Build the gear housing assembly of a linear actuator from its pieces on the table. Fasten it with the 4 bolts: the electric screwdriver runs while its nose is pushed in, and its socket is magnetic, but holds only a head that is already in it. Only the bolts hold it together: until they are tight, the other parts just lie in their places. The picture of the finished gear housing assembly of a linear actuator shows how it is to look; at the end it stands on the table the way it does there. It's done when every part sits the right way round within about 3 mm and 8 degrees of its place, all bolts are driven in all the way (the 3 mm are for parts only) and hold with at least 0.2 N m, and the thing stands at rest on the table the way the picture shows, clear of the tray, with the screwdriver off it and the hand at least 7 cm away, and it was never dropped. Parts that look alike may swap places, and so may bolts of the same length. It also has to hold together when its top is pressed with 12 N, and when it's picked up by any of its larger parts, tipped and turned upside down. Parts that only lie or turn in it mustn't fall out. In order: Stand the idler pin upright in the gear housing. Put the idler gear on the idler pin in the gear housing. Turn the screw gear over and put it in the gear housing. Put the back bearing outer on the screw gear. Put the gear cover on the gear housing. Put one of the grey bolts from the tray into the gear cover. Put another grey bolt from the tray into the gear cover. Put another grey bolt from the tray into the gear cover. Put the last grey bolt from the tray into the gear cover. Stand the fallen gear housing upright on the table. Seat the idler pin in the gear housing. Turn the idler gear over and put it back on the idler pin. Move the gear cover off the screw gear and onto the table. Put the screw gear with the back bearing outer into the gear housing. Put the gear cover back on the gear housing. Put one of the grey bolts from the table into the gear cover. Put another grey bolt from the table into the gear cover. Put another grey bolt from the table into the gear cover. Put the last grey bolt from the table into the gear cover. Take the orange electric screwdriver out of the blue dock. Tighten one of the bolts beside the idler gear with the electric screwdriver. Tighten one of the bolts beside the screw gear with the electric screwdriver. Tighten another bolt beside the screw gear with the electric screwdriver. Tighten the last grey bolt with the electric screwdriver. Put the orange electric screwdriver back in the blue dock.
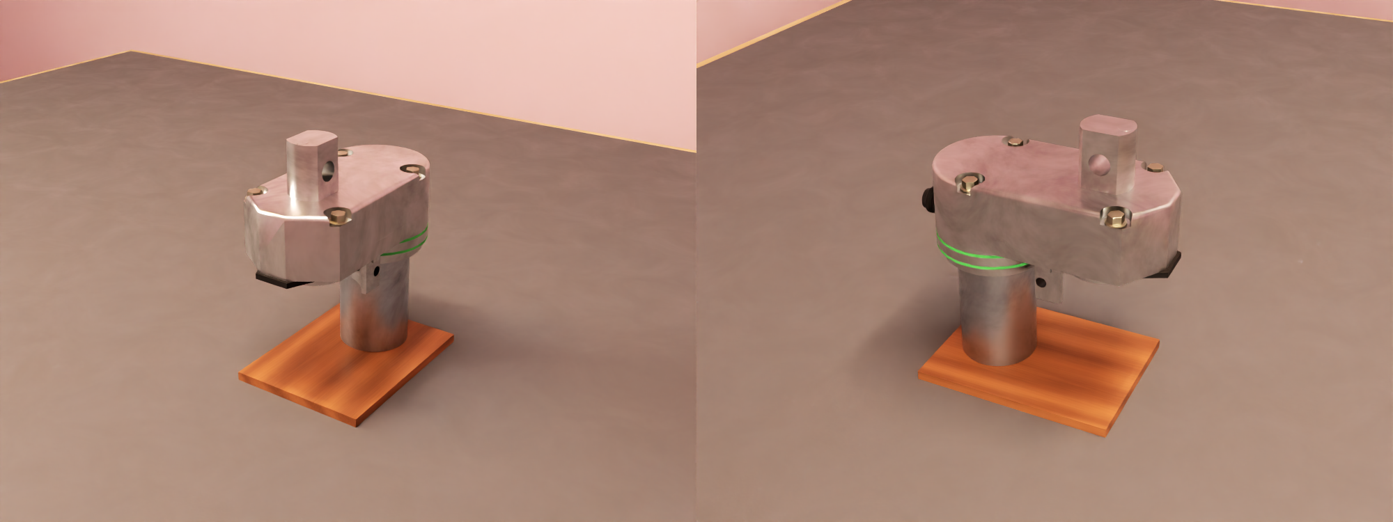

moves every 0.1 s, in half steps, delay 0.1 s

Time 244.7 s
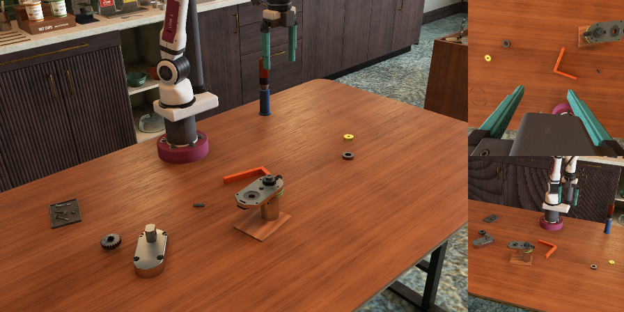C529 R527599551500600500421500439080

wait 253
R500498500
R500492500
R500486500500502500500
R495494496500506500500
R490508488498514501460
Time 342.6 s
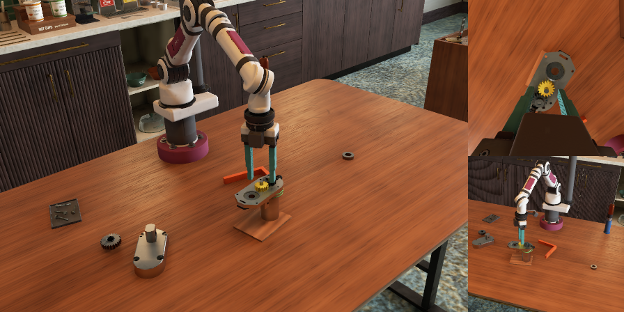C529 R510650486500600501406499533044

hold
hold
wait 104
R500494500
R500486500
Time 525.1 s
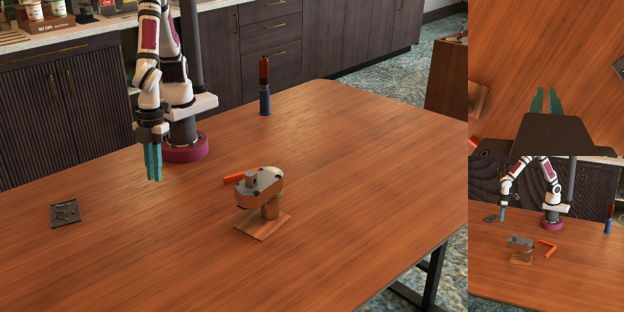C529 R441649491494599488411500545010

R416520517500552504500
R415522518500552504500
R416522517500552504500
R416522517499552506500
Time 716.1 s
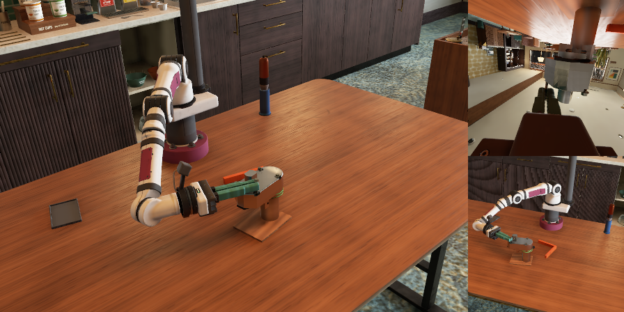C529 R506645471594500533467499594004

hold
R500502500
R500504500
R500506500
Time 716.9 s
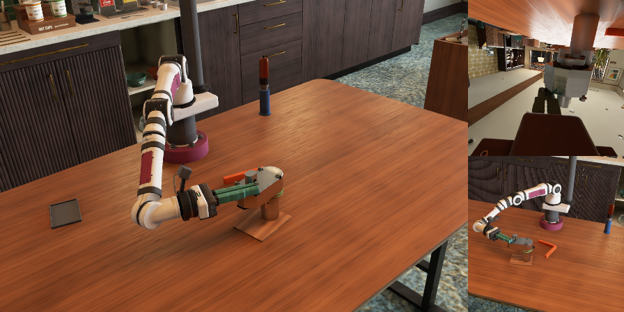C529 R506647471594500533467499594004

R500502500
hold
hold
hold
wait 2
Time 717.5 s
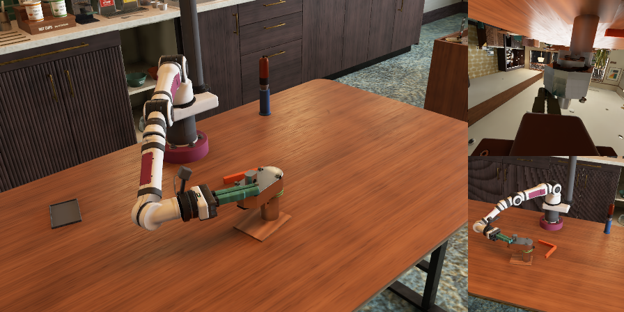C529 R506648471594500533467499594004

hold
hold
R500500500500500500514
R500500500500500500510
hold
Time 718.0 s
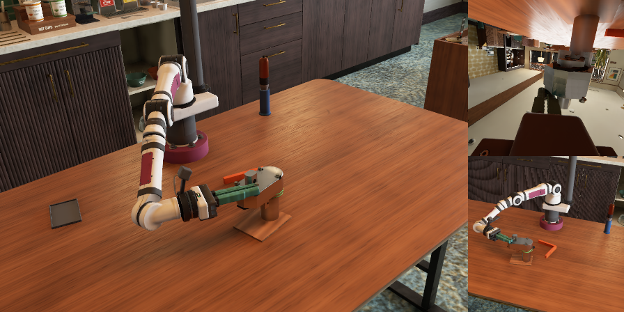C529 R506648471594500533467499594012

hold
hold
R496494498
R492486495
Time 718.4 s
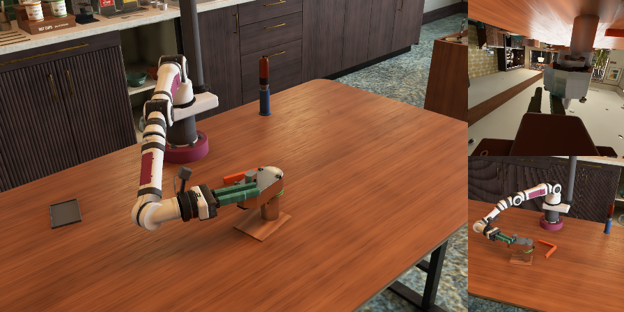C529 R506648471594500533467499594014

R490482495
R489482497
R493488500
R497494499
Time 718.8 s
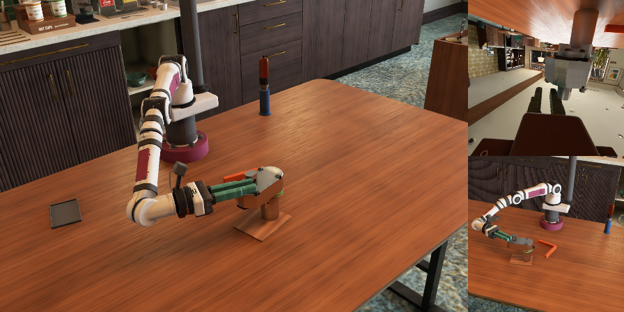C529 R504644471594500533467499594014

hold
hold
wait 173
R500494500
R501486502500500500540
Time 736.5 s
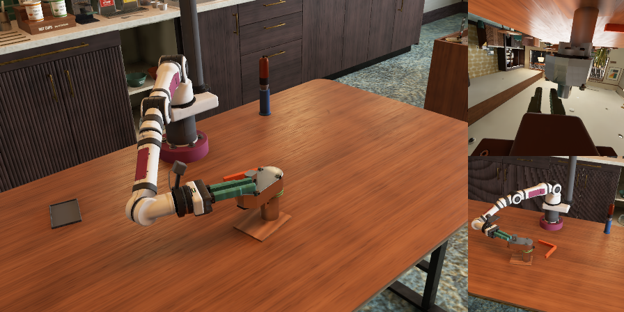C529 R504644471594500533467499594014

R506480510499496503540
R515480524501492509540
R529482546502482515529
R539482570504474521500
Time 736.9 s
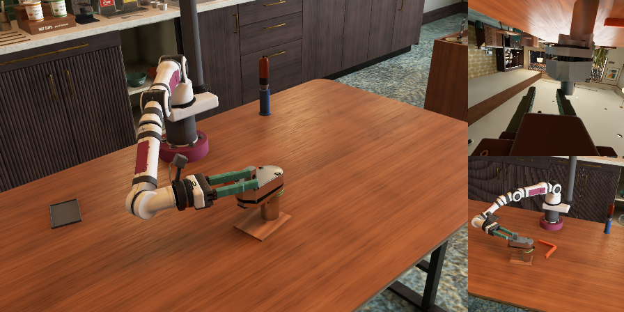C529 R504640471594501534466499594038

R547482586503468527500
R550484594502466529500
R549486597499466529500
R546488596497466530500
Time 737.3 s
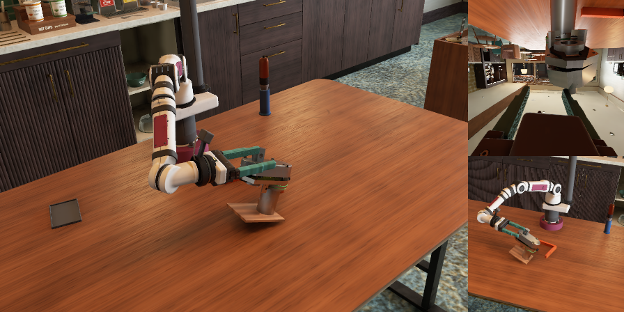C529 R512634485586513550451489587059

R543488596495466529500
R539484596495468529500
R534482596495468529500
R530482597492468529500
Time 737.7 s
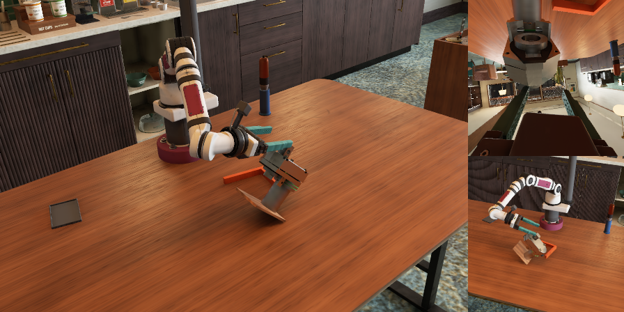C529 R523630507565532569435477572060

R528482598490470530500
R528482601489470528500
R524484603488472526500
R520486600488472526500
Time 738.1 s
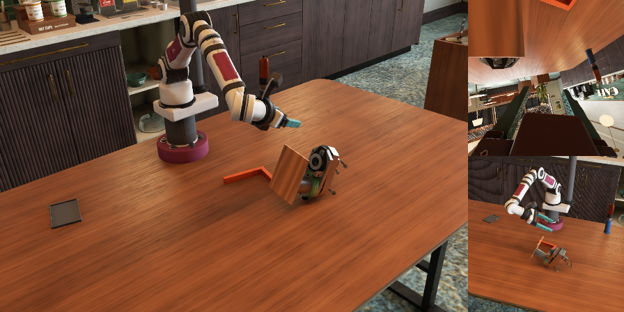C529 R530627527542548577427467560060

R518486600485472526500
R517486598483472525500
R513488600482474523500
R511492600481474522500
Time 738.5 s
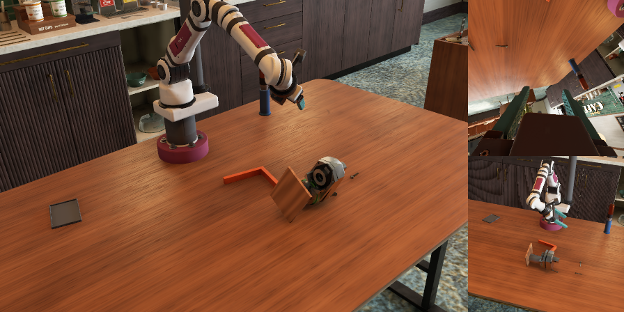C529 R533624545520560578423460550060

R507492602478474521500
R508492603477476519500
R507490605476476518500
R504488604476476515500
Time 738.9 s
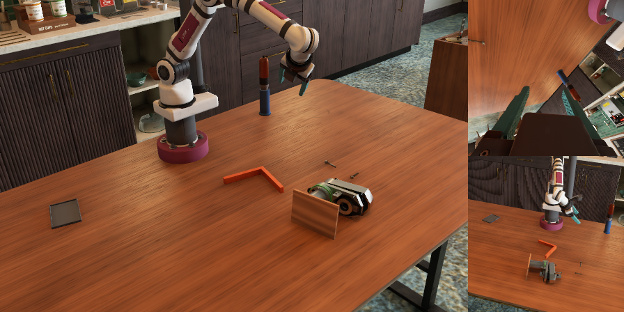C529 R536622569493574567422454542060

R502488600475478513500
R501488599472478513500
R499490600472478508500
R493492601471478506500
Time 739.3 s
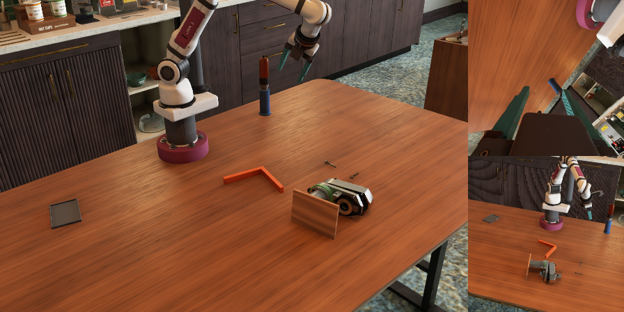C529 R537620590474583549420453538060

R488492602472478504500
R487492600471478502500
R487492600469478500500
R484496599471478499500
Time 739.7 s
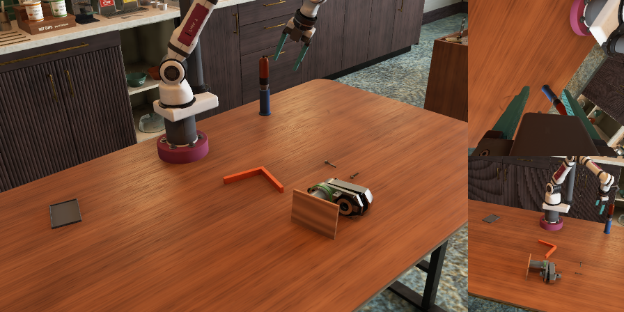C529 R535618611465591524415459534060

R482498599471478495500
R481500597471478492500
R478502596472478489500
R476504593473478486500
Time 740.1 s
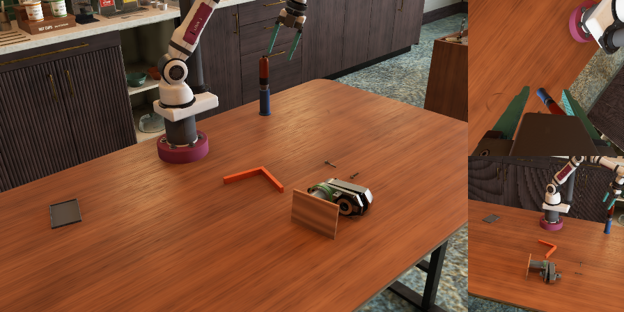C529 R531617631466594497409468528060

R473506592473478484500
R473506592475478483500
R473508588477480482500
R474510580481482481500
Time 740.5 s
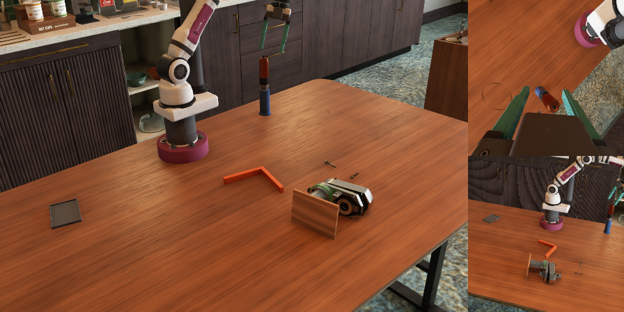C529 R526618650478594473403483517060

R479508565485484483500
R482506551489486486500
R487510536494490490500
R492516521496494493500
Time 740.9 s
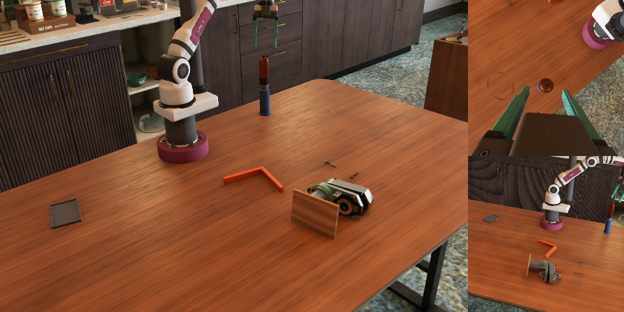C529 R521620664494591459400496507060

R497518511
R499520506
hold
R500504500
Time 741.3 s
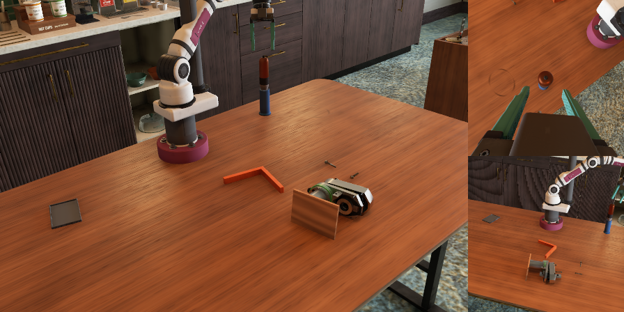C529 R520623667497590457400499504060

hold
hold
hold
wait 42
R501508497
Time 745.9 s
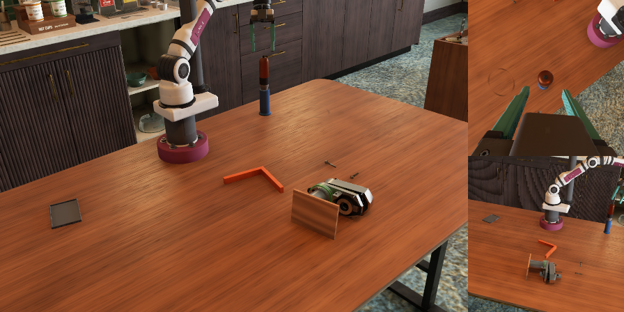C529 R520624667497590458400499504060

R503520493
R505540485
R501560476
R501570471
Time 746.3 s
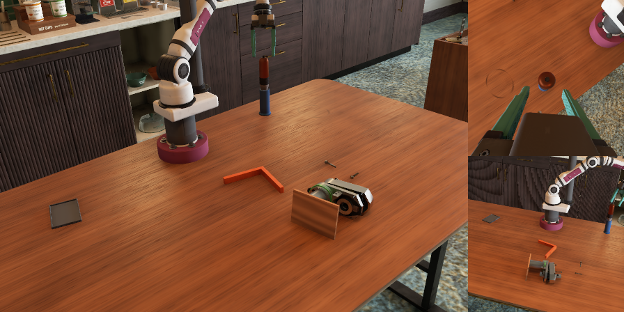C529 R521630665497590457400499504060

R501568471
R501556476
R502542480
R500528486
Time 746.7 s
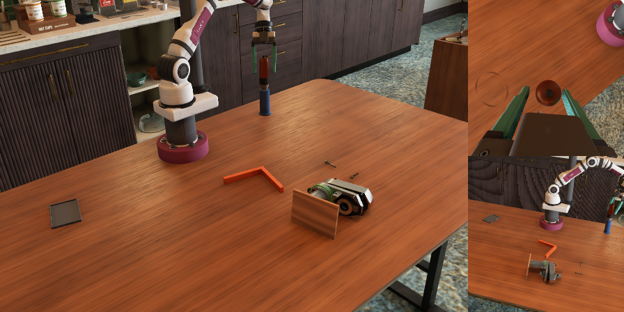C529 R521643659497590457400499505060

R498520489
R499512494
R501508497
R501506497
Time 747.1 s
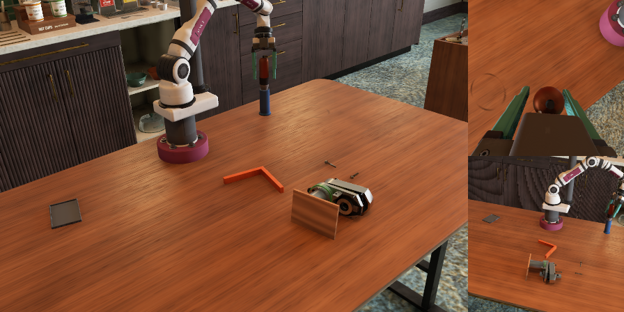C529 R521647657497590457400499505060

hold
hold
R500500500499500498460
R500500500499500498460
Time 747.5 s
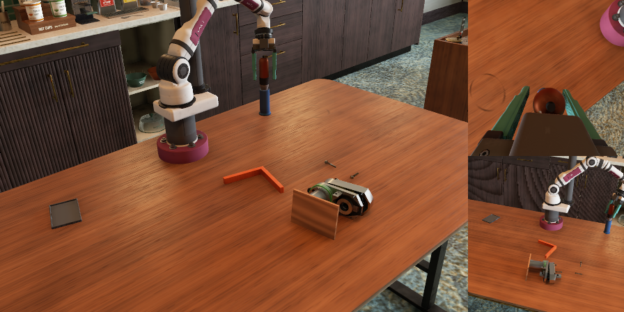C529 R521648657497590457400499505060

R500500500500500500460
R500500500500500500460
R500500500500500500460
R500500500500500500490
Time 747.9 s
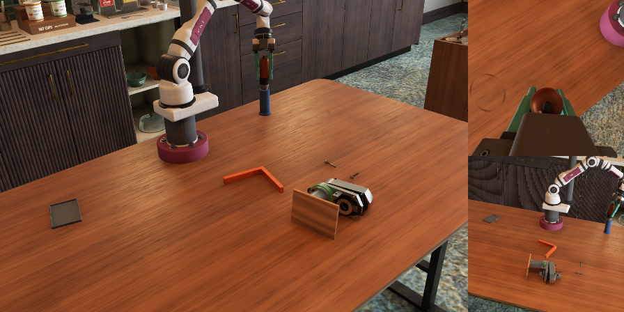C529 R521648657498590457400499505036

R502500499500500500490
R503500501502500499490
hold
hold
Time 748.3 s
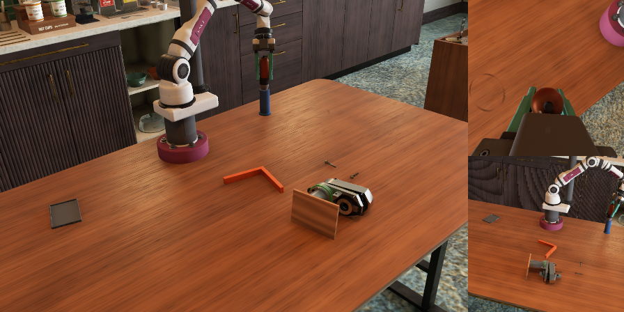C529 R521648657497590457400499505036

R503500501499500498500
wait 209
R502500499501500497526
hold
hold
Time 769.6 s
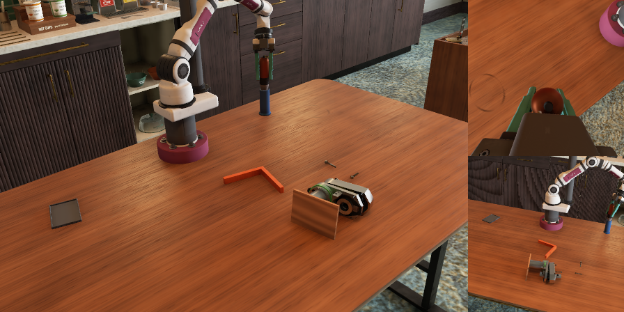C529 R521648657497590457400499505036

hold
R501500502500500500500
hold
R499498503
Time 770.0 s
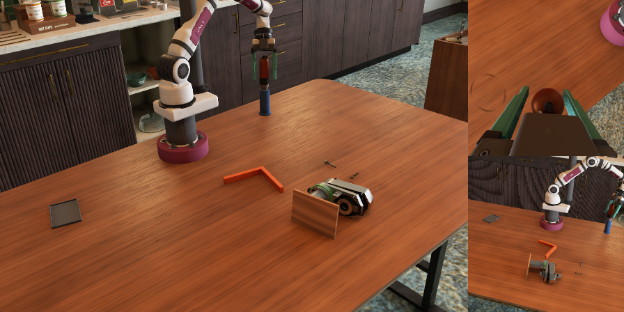C529 R521648657498590457400500505062

R498490504
R497476511
R501456521
R504442528
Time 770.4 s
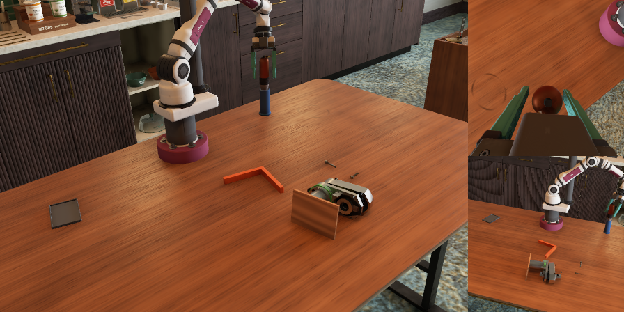C529 R521645658498590457400500505062

R503432531
R501432532
R500444526
R498458520
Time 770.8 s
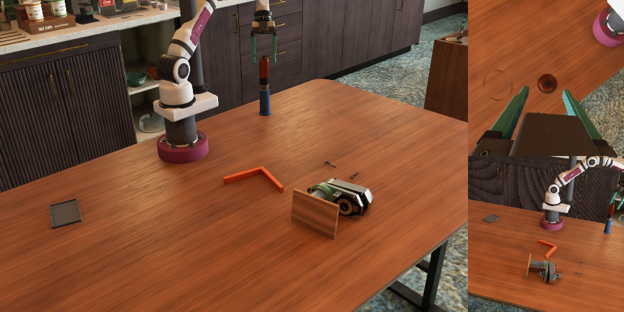C529 R521632664498590457400500504062

R499472513
R497484507
hold
hold
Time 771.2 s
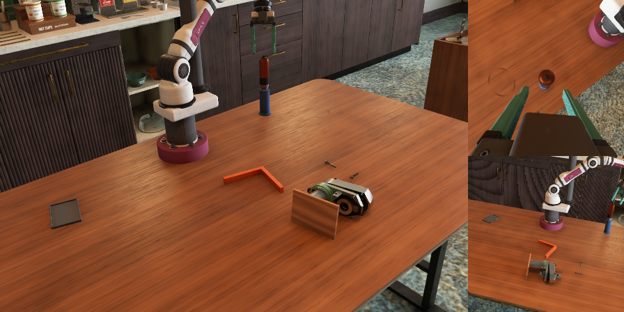C529 R521625667498590457400500504062

hold
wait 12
R500494500
R502486499
R506476491
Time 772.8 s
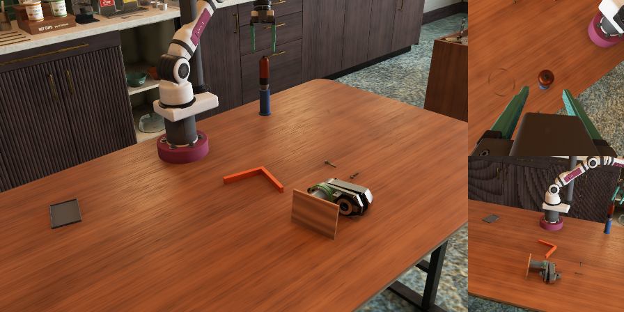C529 R521625667498590457400500505062

R513470475502504499500
R525464456502506499500
R534460438502508499500
R544458423502510499500
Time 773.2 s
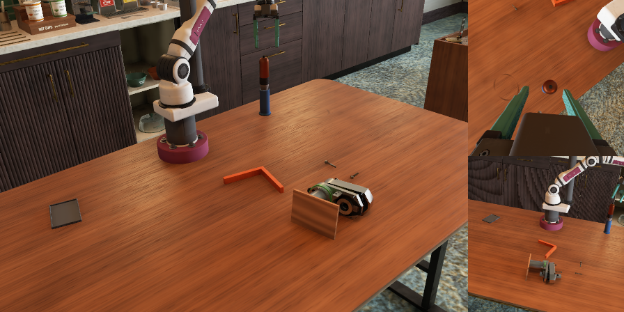C529 R524619663497591458400500507062

R546460415502512496500
R547464409502512496500
R545470403501512497500
R543478400500512496500
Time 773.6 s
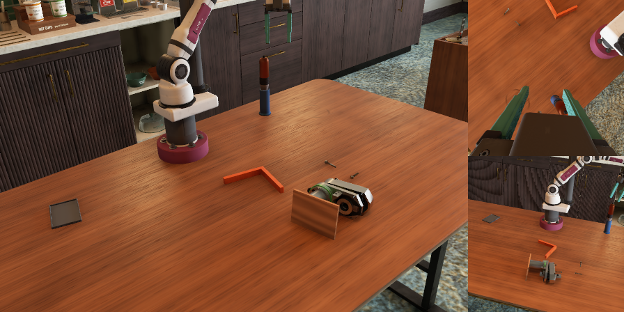C529 R534610643495592462401502516062

R539488397498512497500
R537496397498512497500
R537502394500512496500
R535504393500512496500
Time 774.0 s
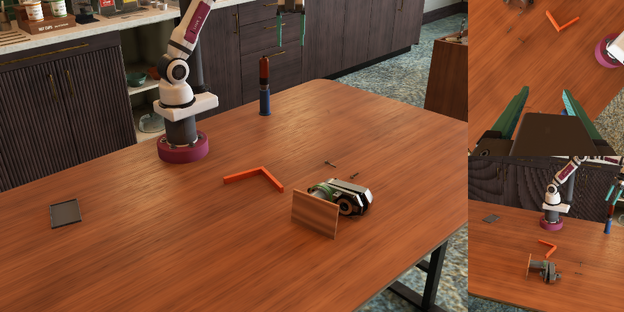C529 R541608625494593463403503524062

R531508391498512497500
R528512390497512495500
R526516391497510495500
R523518394495510496500
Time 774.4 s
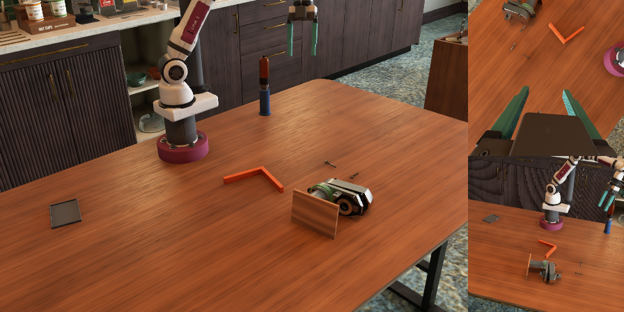C529 R548609602493593463405506532062

R520518393495512496500
R517520392495512496500
R514522390496510498500
R510526392496510498500
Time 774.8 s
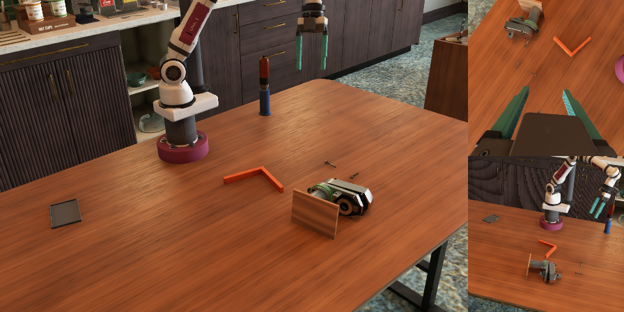C529 R552614577492592462409509541062

R507530391495512496500
R505534391493512497500
R503538392493510497500
R501542396494510499500
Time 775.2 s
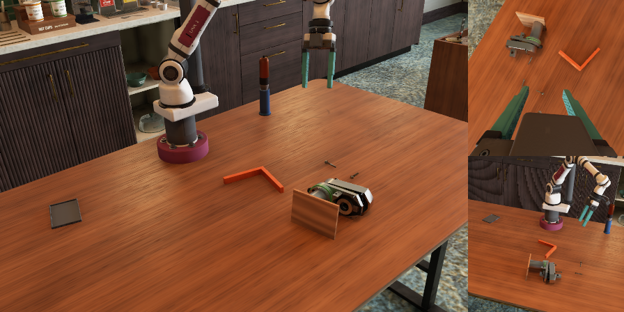C529 R553620554490591461413511548062

R496544396494510499500
R494548400494510499500
R492554404493510497500
R489560408493510497500
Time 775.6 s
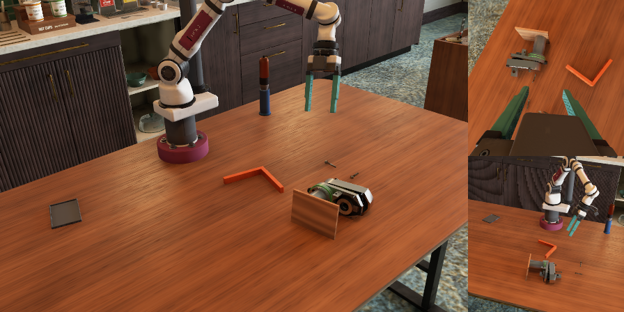C529 R552630533487591459417513554062

R488564409494508499500
R487568411494508499500
R485570415493508500500
R484568422494508501500
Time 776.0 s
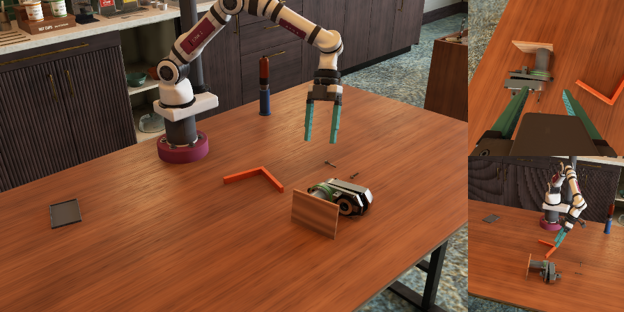C529 R549643515485589457421515559062

R485562434496508500500
R487554449
R490548461497502499500
R493540474
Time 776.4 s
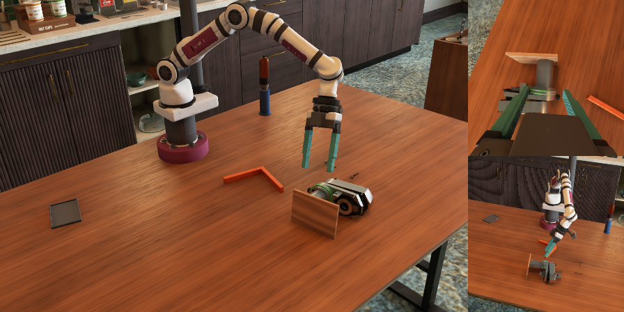C529 R546654503482588456424516563062

R496530486
R497518492
hold
hold
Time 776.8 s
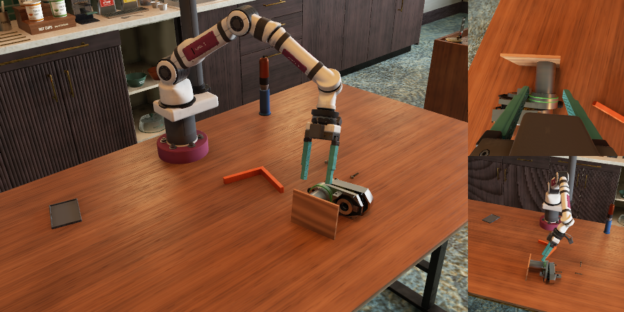C529 R545661499482588456424516563062

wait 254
R500500500500500500496
R501504497503500498500
R500508496506500494500
R498518489512496490500
